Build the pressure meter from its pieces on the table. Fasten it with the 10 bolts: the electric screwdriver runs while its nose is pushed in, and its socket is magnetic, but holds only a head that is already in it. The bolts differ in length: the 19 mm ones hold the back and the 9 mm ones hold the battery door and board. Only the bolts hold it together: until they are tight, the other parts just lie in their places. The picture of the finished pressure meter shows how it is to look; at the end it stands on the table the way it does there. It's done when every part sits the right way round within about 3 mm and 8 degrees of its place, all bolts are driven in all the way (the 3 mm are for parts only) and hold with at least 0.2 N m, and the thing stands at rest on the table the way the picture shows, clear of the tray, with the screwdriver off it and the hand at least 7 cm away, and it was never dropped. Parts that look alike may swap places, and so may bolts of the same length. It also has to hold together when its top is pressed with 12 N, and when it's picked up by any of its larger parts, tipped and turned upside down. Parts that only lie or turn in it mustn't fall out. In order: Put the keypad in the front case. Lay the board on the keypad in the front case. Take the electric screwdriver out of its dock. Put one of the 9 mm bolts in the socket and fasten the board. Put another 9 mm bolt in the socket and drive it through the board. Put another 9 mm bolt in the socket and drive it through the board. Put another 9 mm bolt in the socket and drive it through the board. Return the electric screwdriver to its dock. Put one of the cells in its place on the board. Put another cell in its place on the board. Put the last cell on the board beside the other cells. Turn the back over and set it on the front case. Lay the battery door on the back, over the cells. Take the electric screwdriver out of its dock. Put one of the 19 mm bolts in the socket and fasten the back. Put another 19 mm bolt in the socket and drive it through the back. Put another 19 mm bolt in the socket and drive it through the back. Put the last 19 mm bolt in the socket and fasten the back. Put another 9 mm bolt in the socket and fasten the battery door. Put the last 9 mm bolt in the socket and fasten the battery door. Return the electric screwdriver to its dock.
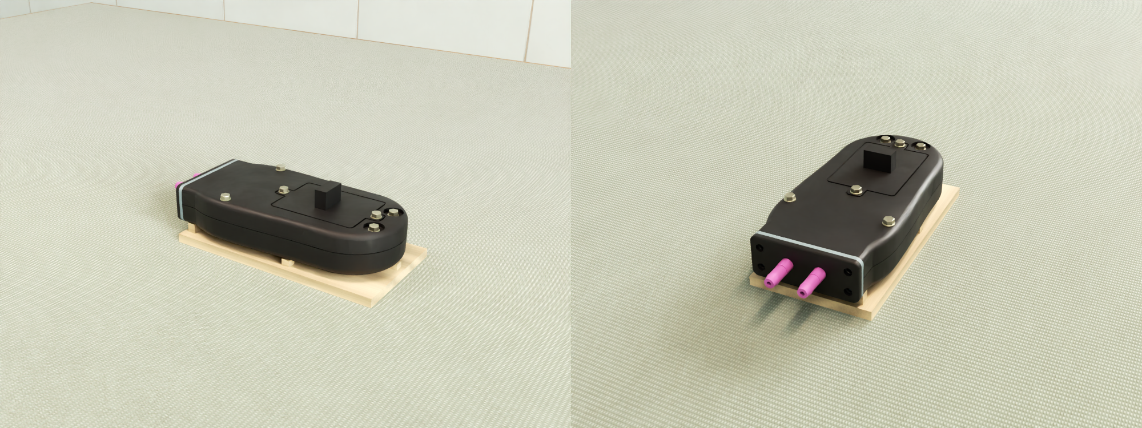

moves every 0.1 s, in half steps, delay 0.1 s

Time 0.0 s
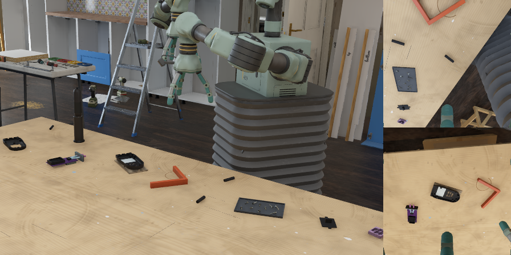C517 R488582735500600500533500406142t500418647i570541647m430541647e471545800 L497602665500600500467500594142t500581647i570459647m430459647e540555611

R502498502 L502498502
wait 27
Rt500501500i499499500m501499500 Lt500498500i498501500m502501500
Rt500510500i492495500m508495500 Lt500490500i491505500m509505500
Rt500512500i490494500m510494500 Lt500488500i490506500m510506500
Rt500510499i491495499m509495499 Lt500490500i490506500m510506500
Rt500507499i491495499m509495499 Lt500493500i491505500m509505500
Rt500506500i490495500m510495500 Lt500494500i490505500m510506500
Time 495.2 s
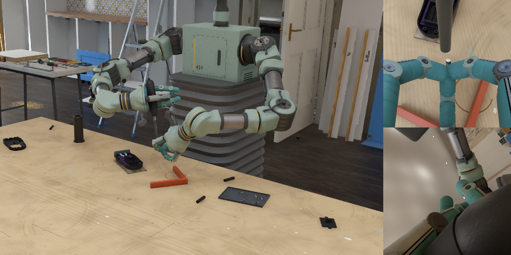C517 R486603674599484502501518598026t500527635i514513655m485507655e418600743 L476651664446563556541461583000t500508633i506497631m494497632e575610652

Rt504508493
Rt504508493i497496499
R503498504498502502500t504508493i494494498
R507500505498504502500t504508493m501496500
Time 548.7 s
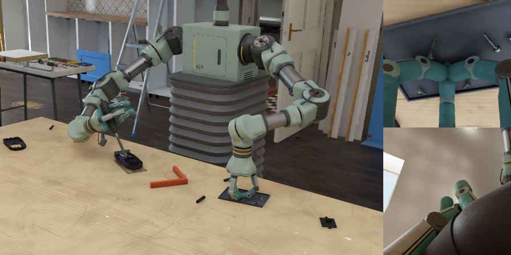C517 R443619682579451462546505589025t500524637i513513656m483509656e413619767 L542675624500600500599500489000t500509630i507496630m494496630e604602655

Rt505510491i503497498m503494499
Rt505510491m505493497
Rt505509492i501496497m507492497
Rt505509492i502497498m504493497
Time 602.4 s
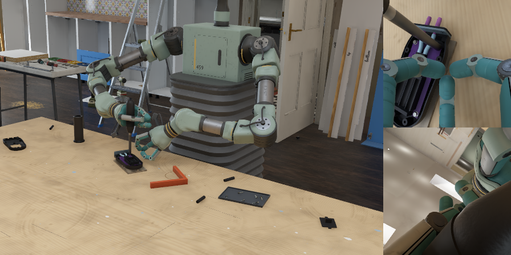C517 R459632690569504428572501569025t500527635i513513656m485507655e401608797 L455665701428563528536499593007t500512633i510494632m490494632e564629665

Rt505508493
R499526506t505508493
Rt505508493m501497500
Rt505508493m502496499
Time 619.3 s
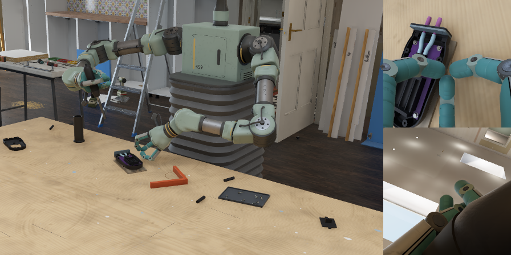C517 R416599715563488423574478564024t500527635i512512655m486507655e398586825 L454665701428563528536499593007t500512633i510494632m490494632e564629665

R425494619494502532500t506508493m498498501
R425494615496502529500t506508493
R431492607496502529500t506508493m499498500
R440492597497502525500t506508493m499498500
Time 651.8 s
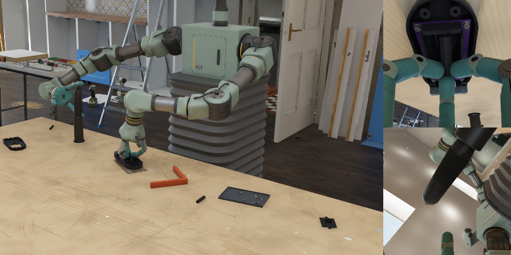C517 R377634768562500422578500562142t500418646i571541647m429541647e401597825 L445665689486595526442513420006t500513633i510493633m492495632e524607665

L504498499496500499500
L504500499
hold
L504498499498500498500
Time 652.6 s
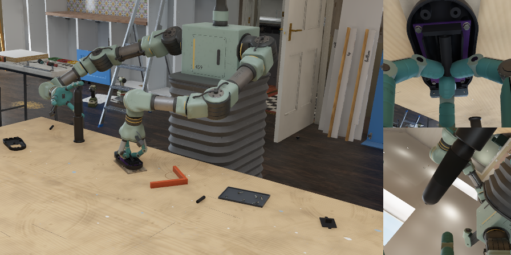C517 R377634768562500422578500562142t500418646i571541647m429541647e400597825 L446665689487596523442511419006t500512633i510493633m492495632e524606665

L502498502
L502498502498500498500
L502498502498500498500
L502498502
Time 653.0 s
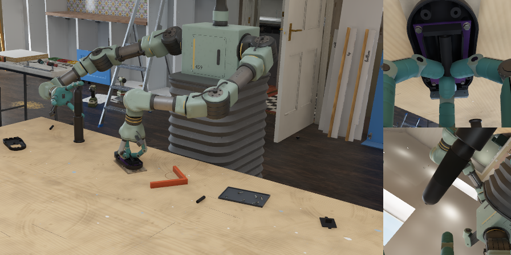C517 R377634768562500422578500562142t500418646i571541647m429541647e401597825 L446665689488597522442511419006t500512633i510493633m492495632e523606666

hold
hold
hold
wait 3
Lt500497498
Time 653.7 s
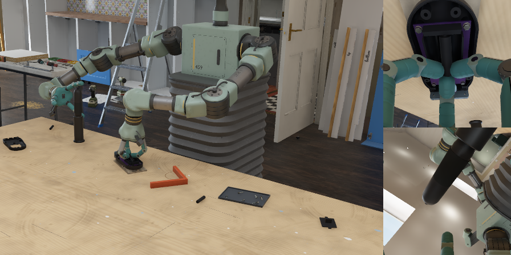C517 R377634768562500422578500562142t500418646i571541647m429541647e401597825 L446666689488597521442511419006t500513633i510493633m492495632e523606666

Lt500498499i498502499
Lt500501500i501500500
Lt500502500i502499500m498499500
hold
hold
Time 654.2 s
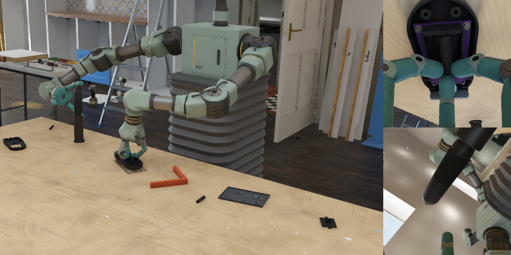C517 R377634768562500422578500562142t500418646i571541647m429541647e401597825 L446666689488597521442511419009t500514633i511493633m491495632e523606666

Lm497499500
Lt500502500i503499500m495498501
Lm496498501
hold
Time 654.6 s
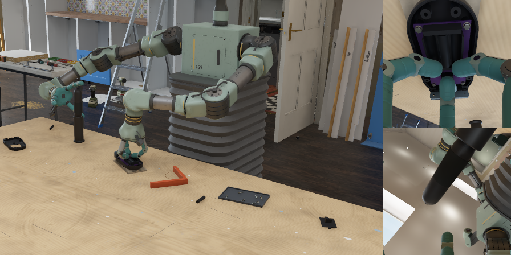C517 R377634768562500422578500562142t500418646i571541647m429541647e401597825 L446666689488597521442511419016t500516633i514492633m486492633e523606666

hold
Lt500503500i502499500m497498500
hold
hold
hold
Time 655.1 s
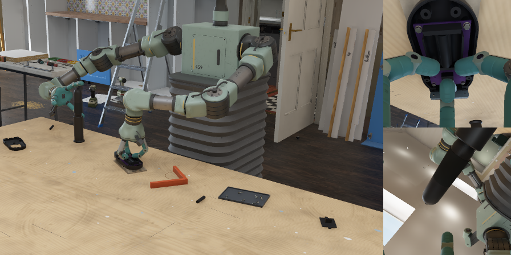C517 R377634768562500422578500562142t500418646i571541647m429541647e401597825 L446666689488597521442511419021t500519633i516491633m484491633e523606666

L502490502
L502480502
L502464502
L504452499e493480495
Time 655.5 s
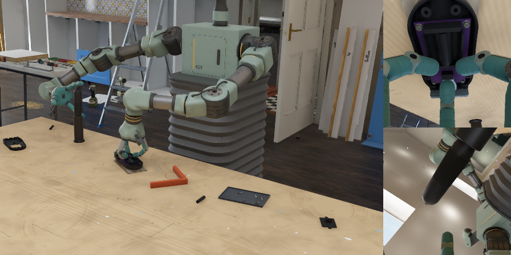C517 R377634768562500422578500562142t500418646i571541647m429541647e401597825 L446663689488597521442511419022t500519633i516491633m483491633e523605665

L504448497
L504450497
L504464499
L504476499
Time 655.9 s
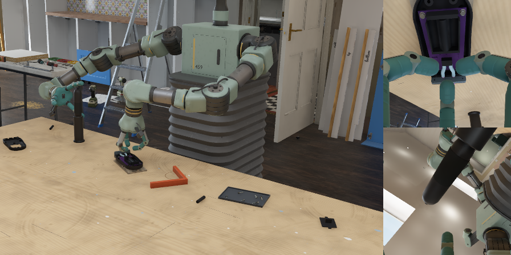C517 R377634768562500422578500562142t500418646i571541647m429541647e401597825 L446657689488597521442510419022t500519633i516491633m483491633e522601664

hold
hold
L502496502
hold
hold
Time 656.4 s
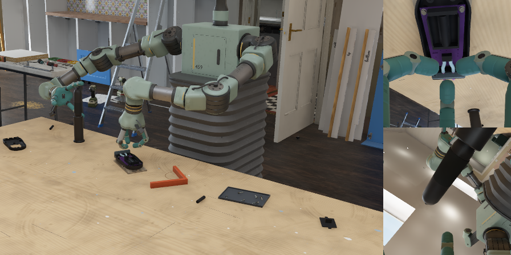C517 R377634768562500422578500562142t500418646i571541647m429541647e401597825 L446655689488597521442511419022t500519633i516491633m483491633e522600664

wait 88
L506498497
L516500487498504500500
L530500474496510501500
L548498456494518501500
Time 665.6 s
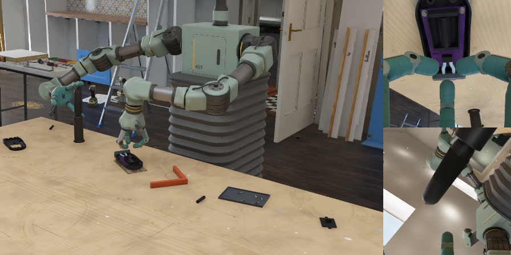C517 R377634768562500422578500562142t500418646i571541647m429541647e401597825 L447656687488597521441510420022t500519633i516491633m483491633e524600663

L564498441492526502500
L579500425490532502500
L587502414488536502500i501500500
L594504406488538502500
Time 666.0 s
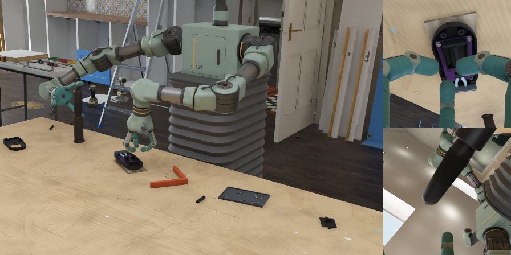C517 R377634768562500422578500562142t500418646i571541647m429541647e401597825 L457656677490598517430506429022t500519633i516491633m483491633e533598656

L595504404488538502500
L597502403488538500500
L598502405488538500500
L598500405488538500500
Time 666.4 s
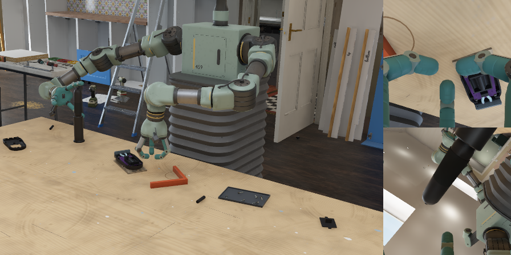C517 R377634768562500422578500562142t500418646i571541647m429541647e401597825 L473657660493599512415500447022t500519633i517491633m483491633e546594650

L598500405489538498500e579480476
L596500408489540498500
L596502408489540498500
L596504406489540498500
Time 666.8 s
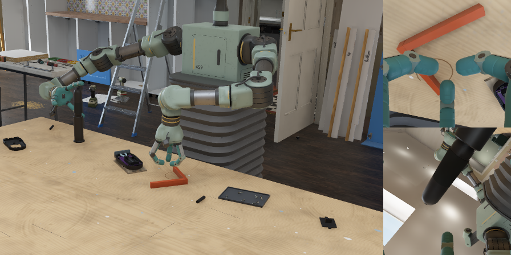C517 R377634768562500422578500562142t500418646i571541647m429541647e401597825 L488657646496600508406498466022t500519633i517491633m483491633e559590646

L595504404489538498500
L595504402489538498500
L593504402489538498500
L587504412491536498500
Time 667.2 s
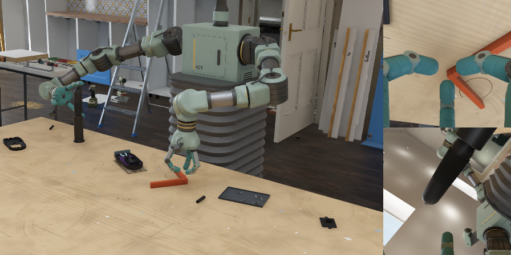C517 R377634768562500422578500562142t500418646i571541647m429541647e401597825 L500658632497600503402498483022t500519633i517491633m483491633e570587645

L577504424493532497500
L561502439493526497500
L544502457495518497500
L528500474
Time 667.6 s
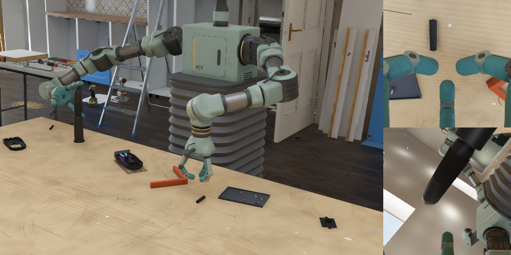C517 R377634768562500422578500562142t500418646i571541647m429541647e400597825 L511659621499600500400499499022t500519633i517491633m483491633e576585644

hold
L507498496
L504498499
hold
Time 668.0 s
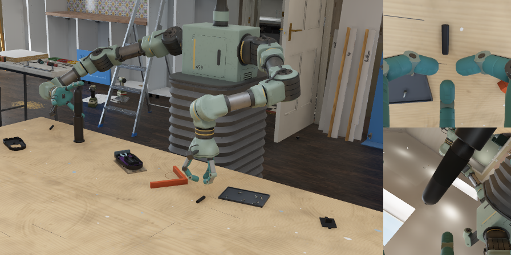C517 R377634768562500422578500562142t500418646i571541647m429541647e400597825 L512659620500600500400500500022t500519633i517491633m483491633e576584644

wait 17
L504512501500502500500
L507530503
L509548502
L509556502500502500500
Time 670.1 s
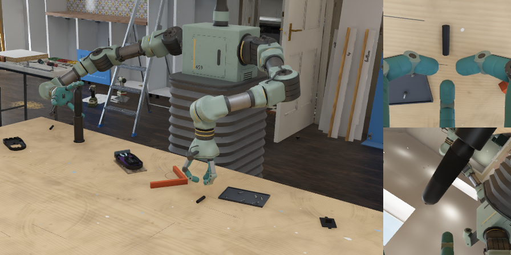C517 R377634768562500422578500562142t500418646i571541647m429541647e400597825 L512662620500600500400500501022t500519633i517491633m483491633e576586645

L507552503
L505546503
L504538501
L502534502t500497500i497501500m502501500
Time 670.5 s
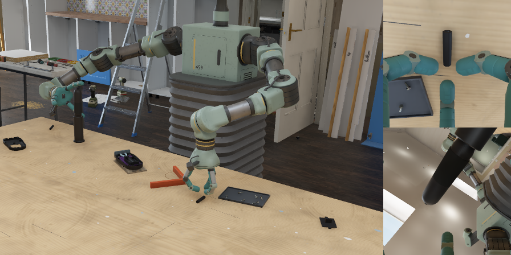C517 R377634768562500422578500562142t500418646i571541647m429541647e400597825 L513670620500600500400500501022t500519633i517491633m483491633e575591646

L502524502t500495500i495503500m505502500
Lt500495500m505502500
Lt500496500i495503500m505503500
Lt500496500i495503500m504503500
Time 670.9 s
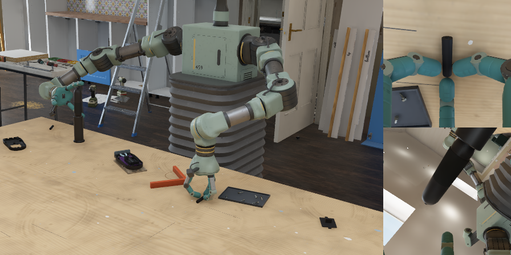C517 R377634768562500422578500562142t500418646i571541647m429541647e400597825 L513674620500600500400500501013t500514633i513493633m488492633e575593646

Lt500501500i499500500m504503500
Lt500499498i497502497m502501498
Lt500497497i495503495m503501497
Li496503496m501500498
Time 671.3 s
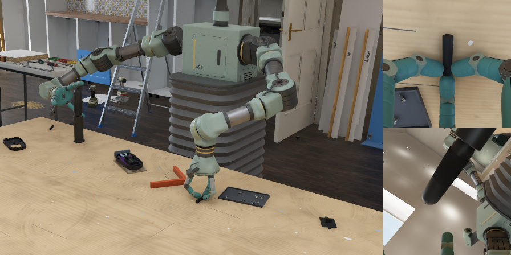C517 R377634768562500422578500562142t500418646i571541647m429541647e400597825 L513674620500600500400500501009t500514633i511493633m491495632e575593646

hold
Li497504497
hold
Li497505497
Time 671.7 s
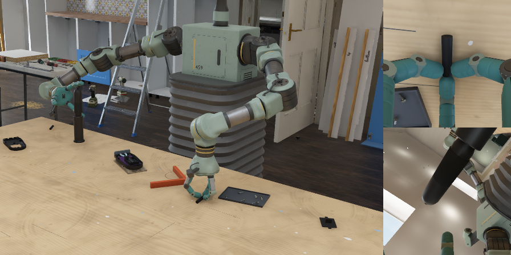C517 R377634768562500422578500562142t500418646i571541647m429541647e400597825 L513674620500600500400500501008t500514632i510493633m491495631e575593646

hold
hold
hold
hold
Lm500500501
